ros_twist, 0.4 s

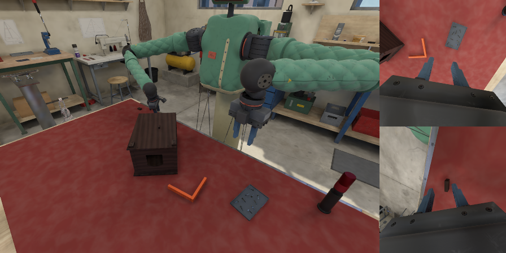R 459 -278 818, -28 -11 -95, 79 53 -29, 44. L 678 447 1083, 0 0 -100, 10 100 0, 44. Base. Camera 1141 603 1434, -63 -53 -56, -65 76 1

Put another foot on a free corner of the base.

right_twist: {linear: {x: 0.006, y: 0.002, z: -0.005}, angular: {x: -0.26, y: 0.05, z: -0.64}}
right_gripper: {position: 0.044}
left_twist: {linear: {x: 0.000, y: 0.001, z: 0.000}, angular: {x: 0.00, y: 0.00, z: 0.00}}
left_gripper: {position: 0.044}
cmd_vel: {linear: {x: 0.000, y: 0.000}, angular: {z: 0.000}}
